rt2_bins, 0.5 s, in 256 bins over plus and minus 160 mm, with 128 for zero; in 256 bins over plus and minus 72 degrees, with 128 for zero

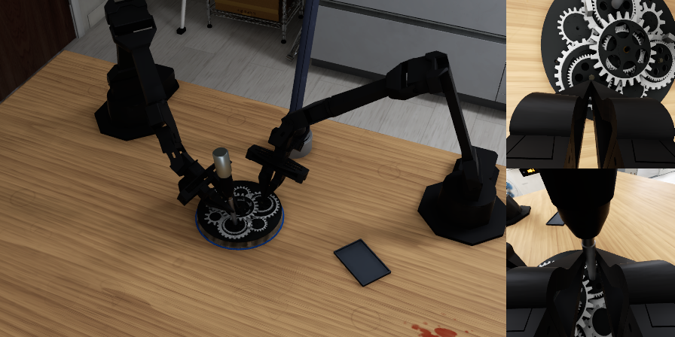R 348 -13 89, 23 87 -45, 95 -30 -10, 11. L 241 24 43, 37 -17 -91, -5 -99 16, 0. Camera 1323 502 1231, -66 -31 -68, -41 91 -1

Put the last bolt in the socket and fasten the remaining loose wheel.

0 129 132 128 129 129 154 251 128 128 128 128 128 128 255
